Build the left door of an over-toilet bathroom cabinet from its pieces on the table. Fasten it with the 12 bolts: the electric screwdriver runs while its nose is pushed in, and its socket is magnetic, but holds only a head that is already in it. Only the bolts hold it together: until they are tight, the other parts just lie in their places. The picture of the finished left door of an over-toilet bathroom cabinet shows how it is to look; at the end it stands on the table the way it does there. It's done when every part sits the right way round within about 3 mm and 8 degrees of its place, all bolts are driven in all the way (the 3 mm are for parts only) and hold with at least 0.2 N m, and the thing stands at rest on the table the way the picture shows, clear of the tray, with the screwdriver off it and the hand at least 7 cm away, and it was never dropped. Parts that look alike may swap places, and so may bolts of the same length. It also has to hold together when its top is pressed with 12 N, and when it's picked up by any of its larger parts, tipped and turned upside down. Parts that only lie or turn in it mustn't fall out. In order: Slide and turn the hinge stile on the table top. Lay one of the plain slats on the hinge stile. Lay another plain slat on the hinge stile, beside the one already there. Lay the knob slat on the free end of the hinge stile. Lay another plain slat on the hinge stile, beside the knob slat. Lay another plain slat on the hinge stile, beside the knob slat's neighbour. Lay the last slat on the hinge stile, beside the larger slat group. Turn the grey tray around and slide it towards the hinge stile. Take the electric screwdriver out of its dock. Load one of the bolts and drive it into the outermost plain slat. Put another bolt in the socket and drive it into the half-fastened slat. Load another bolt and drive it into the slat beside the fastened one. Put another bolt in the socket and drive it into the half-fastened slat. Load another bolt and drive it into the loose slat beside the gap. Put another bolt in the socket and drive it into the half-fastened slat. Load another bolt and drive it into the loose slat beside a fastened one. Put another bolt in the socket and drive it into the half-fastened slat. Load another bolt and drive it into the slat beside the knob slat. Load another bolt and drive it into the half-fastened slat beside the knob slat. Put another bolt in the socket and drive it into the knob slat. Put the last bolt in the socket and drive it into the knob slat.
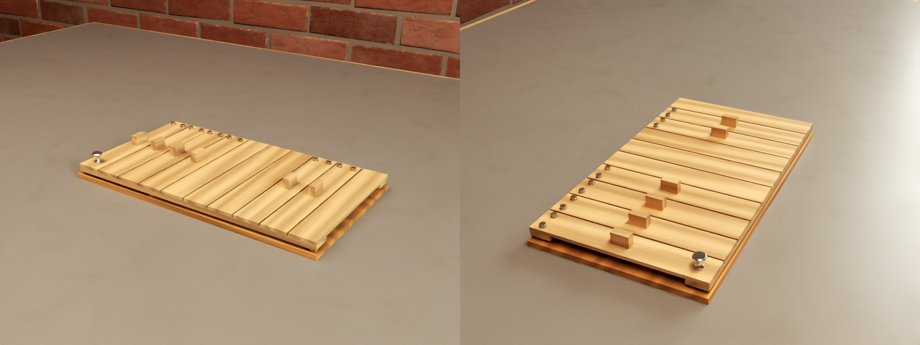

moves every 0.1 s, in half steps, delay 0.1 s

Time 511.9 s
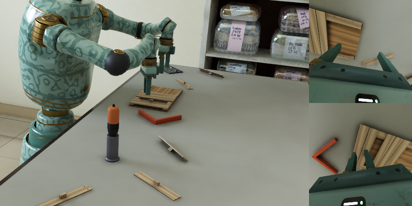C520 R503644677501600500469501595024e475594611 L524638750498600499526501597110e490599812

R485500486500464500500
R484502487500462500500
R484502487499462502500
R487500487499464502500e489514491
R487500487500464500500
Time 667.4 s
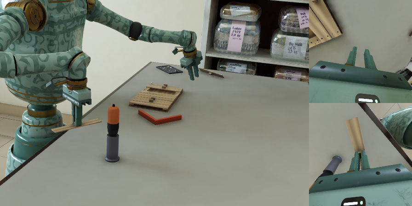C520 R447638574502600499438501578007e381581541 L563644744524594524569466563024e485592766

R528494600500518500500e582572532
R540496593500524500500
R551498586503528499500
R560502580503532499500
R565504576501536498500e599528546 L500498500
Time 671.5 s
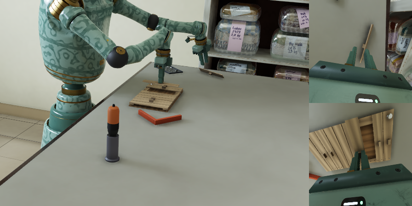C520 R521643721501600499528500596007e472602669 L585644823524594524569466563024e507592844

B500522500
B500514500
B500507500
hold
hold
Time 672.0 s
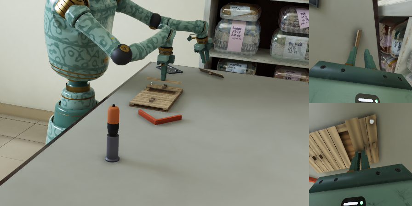C520 R523643731501600499528500596007e475602679 L588644833524594524570466563024e510592854

hold
hold
hold
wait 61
R498500499 L498500499500500500496
R497508493 L497508498
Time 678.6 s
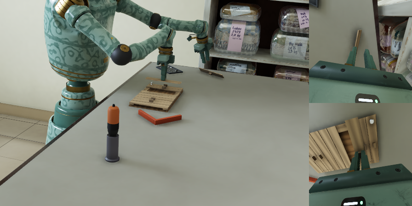C520 R523643731501600500528500596007e474602679 L588644833525594524570466563024e510592854

R496520488 L496516495
R495530485 L494522494
R495534485498500499500 L494522494500498500500
R495532492 L496514495
R497526498
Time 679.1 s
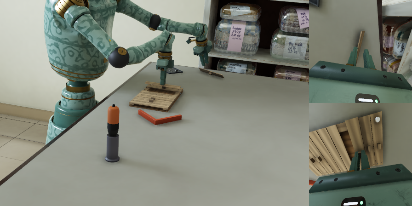C520 R522649727501600499528501596007e471606678 L587649832524594524569466564020e509594853

R498514499 L500500500
hold
R500500500
hold
hold
hold
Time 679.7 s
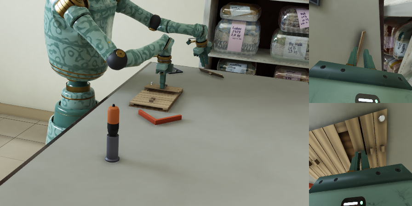C520 R522652727501600499528501596007e470607678 L587649831524594524569466564020e509594853

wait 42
R499504502
R499508504
R499508504
R499508502
R500508500
R500506500500498500500
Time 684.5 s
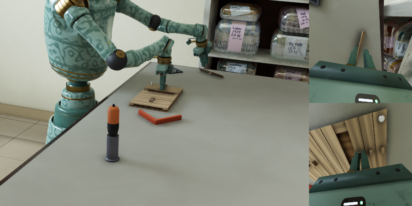C520 R522655728501600499528501596007e470608679 L587649831524594524569466564020e509594853

hold
R499502502500496500500
R499502502500498500500
R499502502500500500500
R499502502500502500500
R497502501500504500500
R497502501500502500500
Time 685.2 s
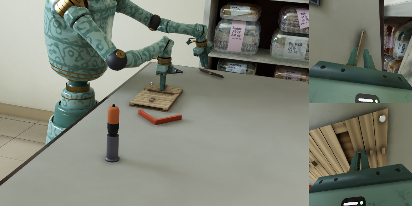C520 R522655728501600499529501596007e470608679 L587649831524594524569466564020e509594853

R496500502500500500500
hold
R499498502
R499498502
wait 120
R499498502500500500514 L497500501
R499500502500500500511 L502510501
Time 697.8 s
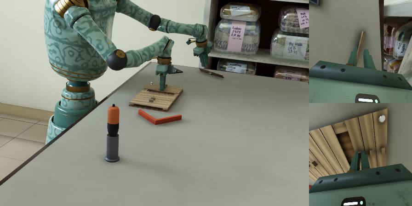C520 R522655728501600499528501596007e470608679 L587649831524594524569466564020e509594853

L505522503
L506532502
R499496497 L507534504
R501486498 L506528506
R502472501 L504520505501502498500
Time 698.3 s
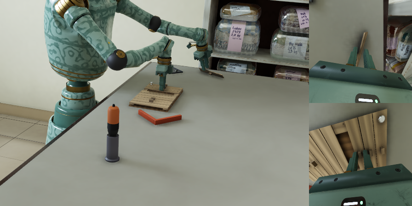C520 R522654728501600499528501596018e470608679 L589656832524594524569466564020e510596850

R499462502e510486495 L502512504
R497458501 L501504503500500500503
R499462502 L499496502
R499470502 L500492500500500500497
R499482502
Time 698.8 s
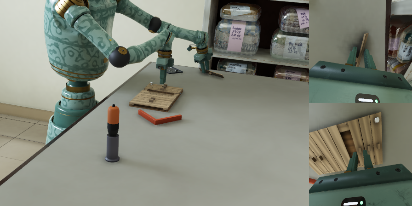C520 R523646728501600499528501596018e473604678 L589658833524594525569466563023e509596850

L498498499500500500497
hold
L499498502500500500497
hold
L500498500498500499497
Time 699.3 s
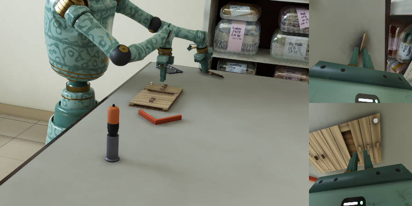C520 R522643728501600499528501596018e474602677 L589658833524594525569466563014e510596850

hold
L498500499500500500497
hold
L499500502500500500497
L499500502
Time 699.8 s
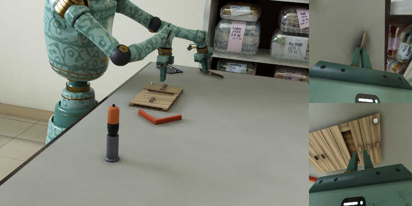C520 R522643728501600499528501596018e474602677 L589657833525594525569465563003e509596850

hold
L498504499
L498502499
L498498499499500502507
L498496499
L498496499500500500500
hold
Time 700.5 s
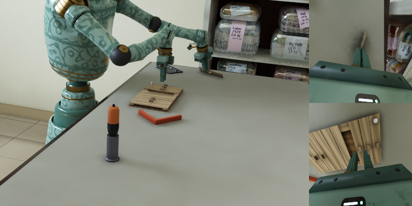C520 R523643729500600499528501596018e474602677 L589657833524594524569466563003e510596850

L499498502
hold
hold
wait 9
L500494500500500500490
L500480500
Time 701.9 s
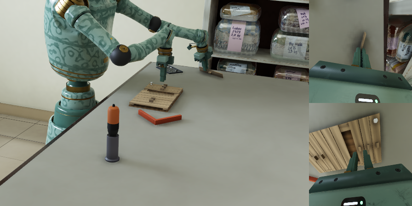C520 R522643728501600499528501596018e474602677 L589657833525594524569465563003e509596850

L497464498
L484452487495498504500
L473454473487496508500
L457472453480494513500
L444490435472492517500
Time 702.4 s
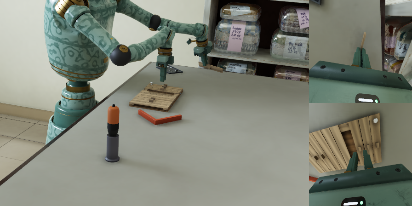C520 R522643728501600499528501596018e474602677 L585647829521596519569472566003e509594854

L437498425469490518500
L433498423468490520500
L433498423468492520500
L437494425468492520500
L435494424468492520500
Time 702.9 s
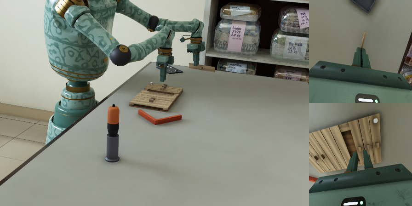C520 R522643728500600499528501596018e474602677 L568646809504600493566502575003e506596856

R498496499503498499506 L433492423468492520500
R497490501507498497500 L431492419466490519500
R496480502513500494500 L432492417466490519500
R494472506518500490500 L432492417468492520500
R493466507524500489500 L434490419468492520500
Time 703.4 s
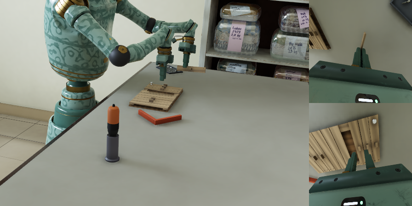C520 R522640729504600505528494596024e471603674 L551644788490593465556534575003e503601857

R492458509529500488500e469518478 L438488419466490519500
R491454511530500486500 L440488420466490519500
R493456510528500487500 L439490422466492519500
R496464509524500489500 L439494425468492520500
R497472508520500491500 L442490421469490518500e467546478
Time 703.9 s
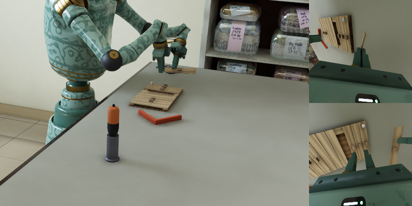C520 R520630731515594530525467591024e464607668 L534641767479576439542564565003e496609854

R498478506513500494500 L443488420469490518500
R499488502507500497500 L442488421467492517500
L444488428469492515500
L451488437473492516500
L458490447478494512500
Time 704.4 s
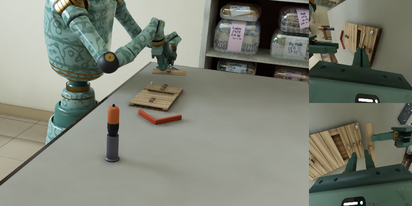C520 R520626732519591538524459588024e462608668 L519638746474552419525585547003e487620847

L469492460482496510500
L477494473488496507500
L489496488493498503500
hold
hold
